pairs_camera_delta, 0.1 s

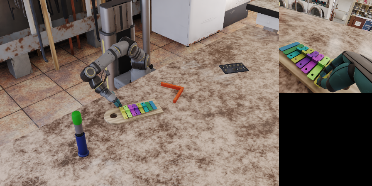R -98 57 1530, 47 55 69, 49 49 -72, 0, tips 12 30 104, 13 47 105, 5 37 60. Base. Camera 967, -3 -82 -58

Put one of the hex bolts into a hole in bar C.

position x=-1 y=+2 z=+1 rotation rx=+1.1 ry=+1.7 rz=-2.5 thumb thumb_x=+0 thumb_y=+1 thumb_z=+0 index index_x=+0 index_y=-1 index_z=+0 middle middle_x=+0 middle_y=+0 middle_z=+1 | base forward=+0 left=+0 turn_left=+0.0
